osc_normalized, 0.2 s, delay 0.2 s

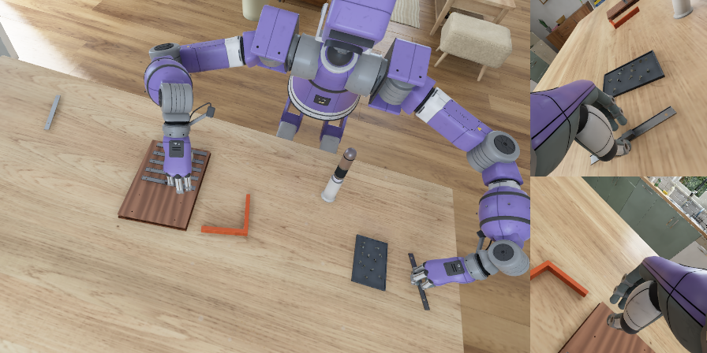R 523 -288 143, 0 0 -100, 94 35 0, 15, tips 15 32 125, 24 62 126, 6 62 126, -10 40 66. L 520 407 26, 0 0 -100, -31 95 0, 22, tips 15 -28 124, 24 -65 126, 6 -65 125, -10 -40 66. Base. Camera 982 -40 902, -59 -6 -81, -27 95 13

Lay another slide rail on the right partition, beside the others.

[0.000, 0.000, 0.000, 0.000, 0.000, 0.000, 0.69, 0.000, 0.000, 0.000, 0.000, 0.000, 0.000, 0.000, 0.000, 0.000, 0.000, 0.000, 0.000, -0.011, -0.002, -0.018, 0.000, 0.000, 0.000, 0.53, 0.000, 0.000, 0.000, 0.000, 0.000, 0.000, 0.000, 0.000, 0.000, 0.000, 0.000, 0.000, 0.000, 0.000, 0.000]
